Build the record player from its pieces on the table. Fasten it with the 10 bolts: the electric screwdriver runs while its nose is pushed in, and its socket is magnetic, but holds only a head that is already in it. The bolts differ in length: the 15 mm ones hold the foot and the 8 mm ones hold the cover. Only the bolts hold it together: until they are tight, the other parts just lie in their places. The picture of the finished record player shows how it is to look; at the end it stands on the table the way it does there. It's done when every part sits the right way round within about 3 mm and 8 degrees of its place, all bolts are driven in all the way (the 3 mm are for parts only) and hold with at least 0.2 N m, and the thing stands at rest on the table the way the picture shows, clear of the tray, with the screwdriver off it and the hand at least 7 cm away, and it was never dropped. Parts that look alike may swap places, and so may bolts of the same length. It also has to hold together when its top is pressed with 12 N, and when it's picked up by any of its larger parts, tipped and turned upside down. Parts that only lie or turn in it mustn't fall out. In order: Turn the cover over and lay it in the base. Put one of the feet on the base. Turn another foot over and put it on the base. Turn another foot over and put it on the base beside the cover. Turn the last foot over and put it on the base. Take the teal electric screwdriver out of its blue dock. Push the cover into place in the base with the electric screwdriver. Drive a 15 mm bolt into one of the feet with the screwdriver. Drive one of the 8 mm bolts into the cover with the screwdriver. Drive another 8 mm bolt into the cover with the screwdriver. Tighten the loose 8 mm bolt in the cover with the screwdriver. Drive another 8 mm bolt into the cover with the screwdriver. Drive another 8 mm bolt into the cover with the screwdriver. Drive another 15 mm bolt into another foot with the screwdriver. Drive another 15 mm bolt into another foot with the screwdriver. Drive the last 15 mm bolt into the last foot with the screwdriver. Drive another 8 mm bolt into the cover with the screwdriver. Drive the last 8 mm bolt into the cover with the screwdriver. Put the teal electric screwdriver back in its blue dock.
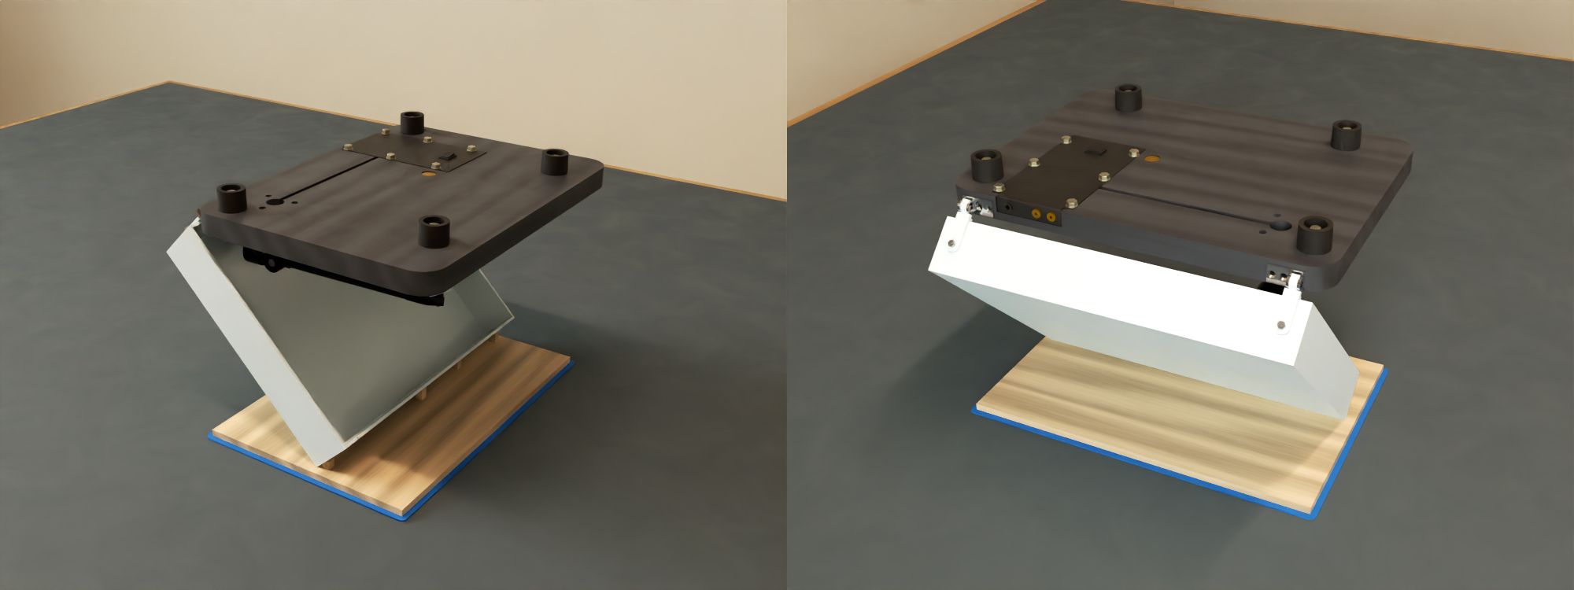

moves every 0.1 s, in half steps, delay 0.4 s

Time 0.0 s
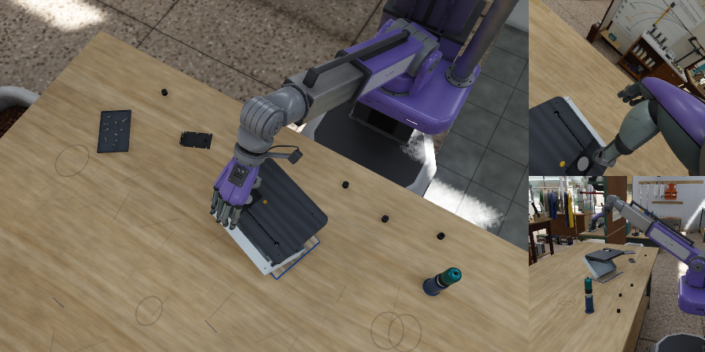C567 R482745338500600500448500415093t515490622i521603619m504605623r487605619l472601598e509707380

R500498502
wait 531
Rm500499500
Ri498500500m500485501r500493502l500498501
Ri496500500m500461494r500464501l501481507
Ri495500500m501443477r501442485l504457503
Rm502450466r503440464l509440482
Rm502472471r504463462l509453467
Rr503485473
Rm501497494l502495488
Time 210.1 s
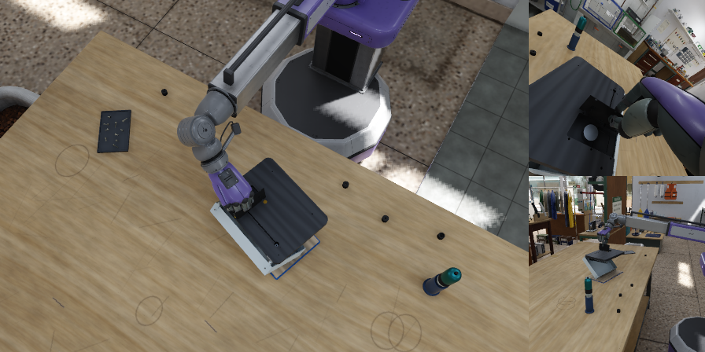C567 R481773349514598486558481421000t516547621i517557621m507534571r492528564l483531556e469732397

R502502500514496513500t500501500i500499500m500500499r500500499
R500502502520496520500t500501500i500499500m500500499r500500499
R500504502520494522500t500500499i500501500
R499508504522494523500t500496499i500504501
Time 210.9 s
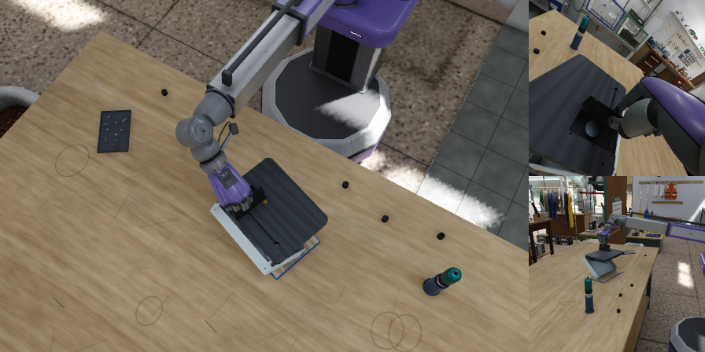C567 R481774349510599489561485422000t516544621i517559622m507534572r492528564l483531557e469732396

R498508507t499487500i499511500m500502507r499502508l500500510
R496504507t499491500i499507500m499501506l500501509
R495502505t500496500i500501500m499501505
R499500502505500503500i500498500m500501502r500501503
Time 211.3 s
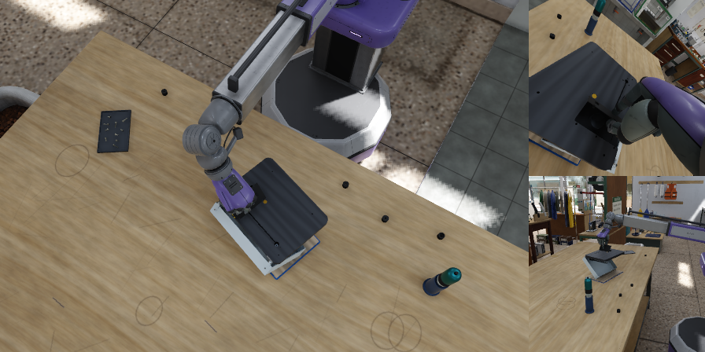C567 R480777350498600502565503424000t516537622i516563622m507534577r492528567l483531558e472730390

R500498502511500510500t500499500i500499500m500500502r500501502l500501502
R500498502511500510500l500501502
Rt500501500i500498500m500500501l500500502
R497500505t500498500i500501500
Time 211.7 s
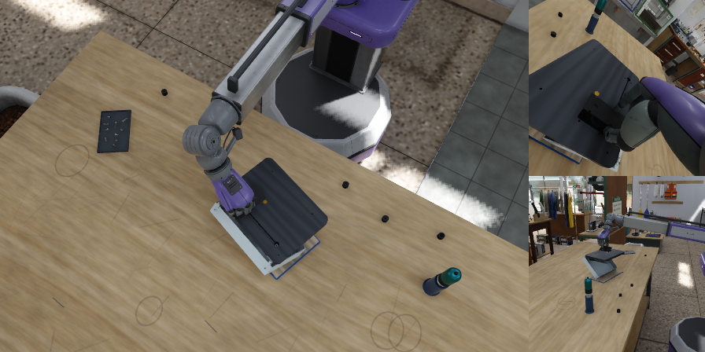C567 R479779351498600502565503424014t515525622i515572623m506536585r491530576l482532567e472731391

R496502507t500501500i500498500
R496502507t500497500i500501499
R496500507t500501500i500498499
R494500508t501497500i501501499
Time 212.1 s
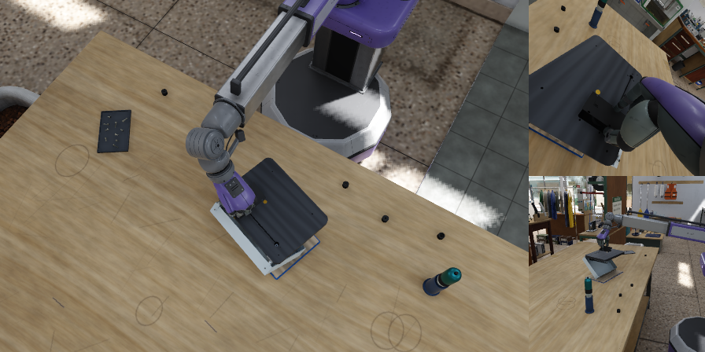C567 R479779351493599508565511424015t515524622i515572623m506536587r491531578l482532569e474730388

R494500508t501500500i501498499
R494500508t501497500i501501499
R496500507t500495500i501504500
Rt499494500i500506500
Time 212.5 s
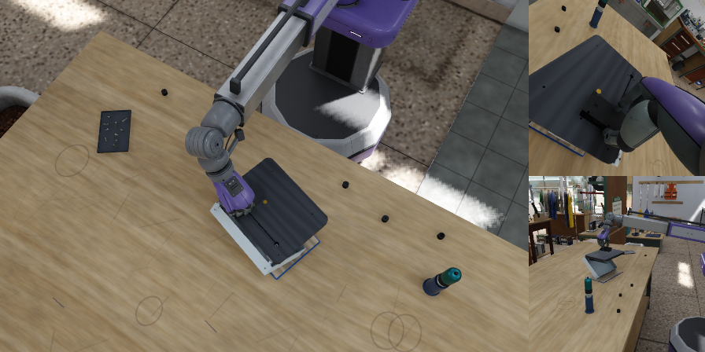C567 R479779352493599508565510425018t515522622i514574623m506536587r491531578l482532570e474730389

R499498504t500496500i500506501
Rt500499500i500504501
R500494502
R500488502
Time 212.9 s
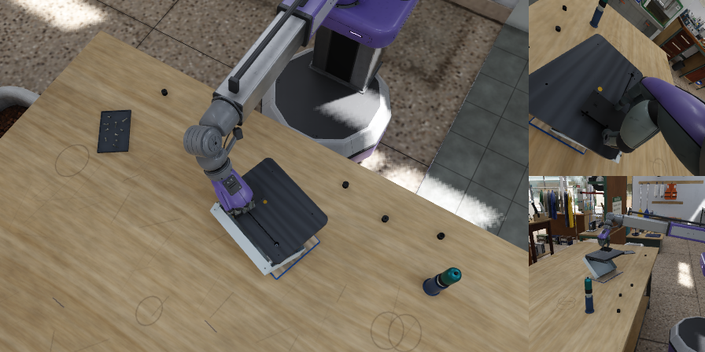C567 R478779353493599508565511424022t516519622i516576622m506536587r491531578l482532570e473730390

R500482502i499500500
R499484504i500498500
Ri500498500
hold
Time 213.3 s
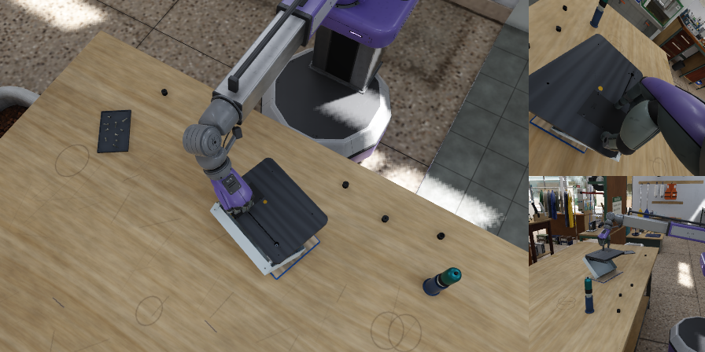C567 R478779353493599508565511424028t515516622i516580623m506536587r491531578l482532570e473730390

hold
R500496502
hold
hold
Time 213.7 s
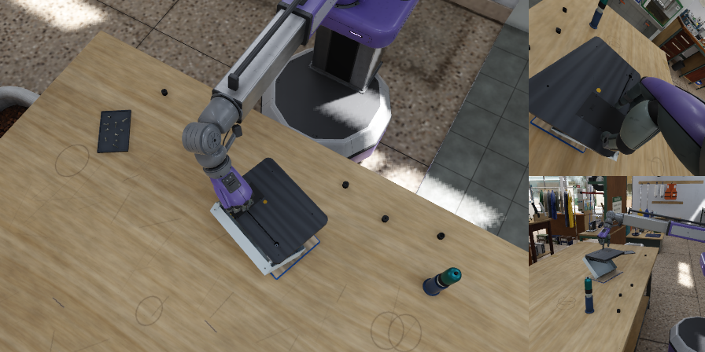C567 R478777353493599508565511425027t515516622i515579623m506536587r491531578l482532570e473728390

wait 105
R500496502500502500500
R502492501500506500500
R511486501500508500500
R523482500500510500500t500499500i500502500
R539482498498510500500t500503500i500499500
R555482496498510499500t500506500i500495500
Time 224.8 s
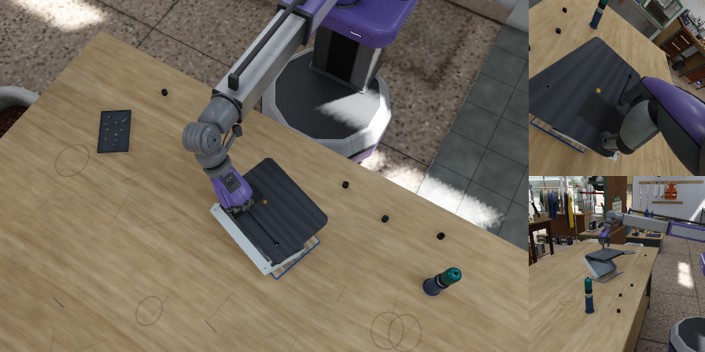C567 R478776353493599508564511424027t515516622i515579623m506536587r491531578l482532570e473727390

R577486493t500504500i500491500
R593492491497502497500
R603496490
R608498493497498497500
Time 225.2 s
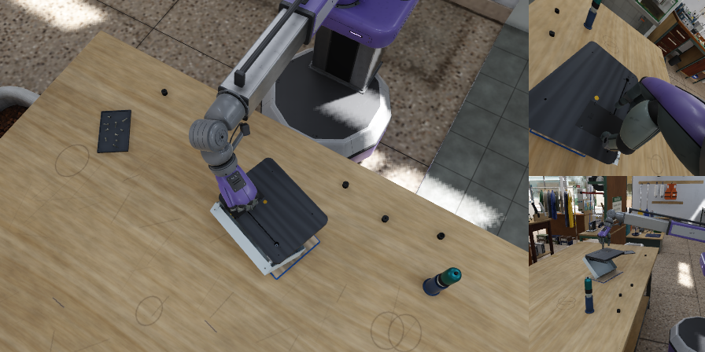C567 R482774353494599509559511420027t515516622i515580623m506536587r491531578l482532570e477725391

R610500492497498497500
R609504491497498497500
R607508491497498497500
R603514492497498497500t500502499i500493499r500500499
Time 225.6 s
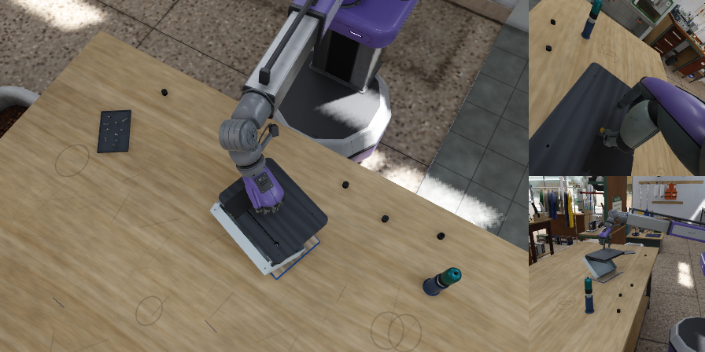C567 R499772350495600507557509419019t515520622i516571623m506536587r491531578l482532570e493724391

R599520493499498496500t501514496i502481496m500499496r500499496l501500498
R600524495499498496500t502526491i504471491m500498496l501499496
R600526495498498499500t502521493i503480493m500498496r500499496l502499496
R600528497498498499500t499491504i498518504m500501503r500501502l500501503
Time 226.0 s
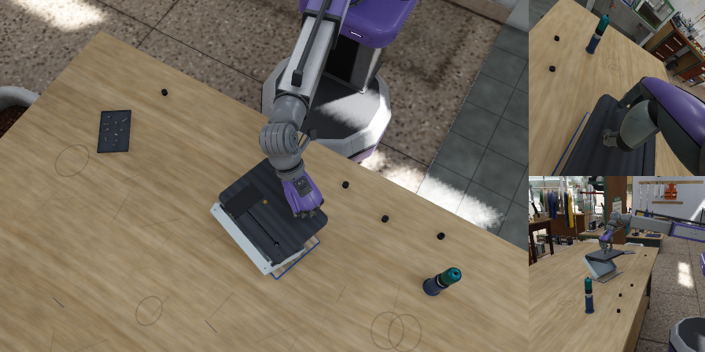C567 R522773348497600506559507419019t515520622i516571623m506536587r491531578l482532570e511726390

R600534497498498499500i497522505l499501503
R603538498t499488504
R600540495498498499500r500500501l500501502
R596542494
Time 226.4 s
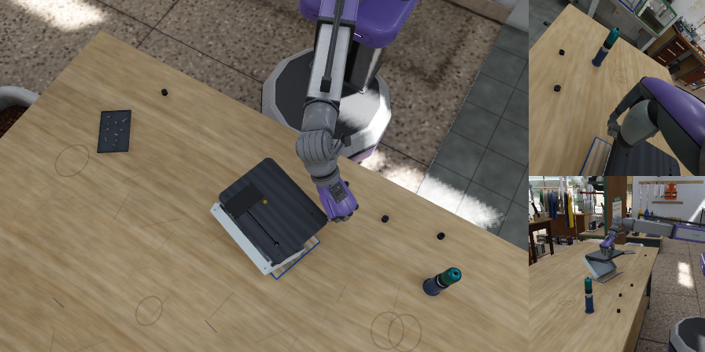C567 R542779346498600505560505420000t516538617i518548618m506535583r492530575l483531566e528731389

R594542495498498499500l500500501
R595542498
R597542498498500499500
R600542497496500499500
